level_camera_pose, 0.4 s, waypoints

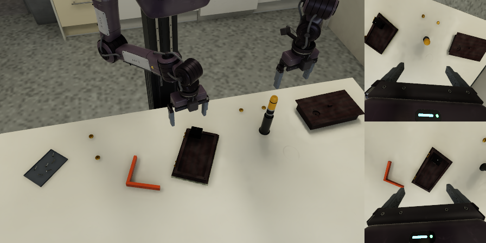R 16 848 726, 0 100 0, 92 0 39, 110. L 371 749 809, 0 100 0, 92 0 39, 110. Base. Camera 1100, -1 77 64, 100 1 0
R504712432500600500592500539110 L593687452500600500592500539110 B500500500

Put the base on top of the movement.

R505712431500600500592500539110 L594688452500600500592500539110
